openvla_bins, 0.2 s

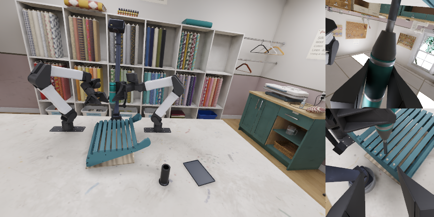R -387 -43 961, 62 78 -10, -41 20 -89, 62. L -311 -55 887, -56 31 -77, 82 30 -48, 37. Camera 556, 11 -92 -37

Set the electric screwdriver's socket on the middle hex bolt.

128 128 128 128 128 128 211 132 126 127 131 127 133 93
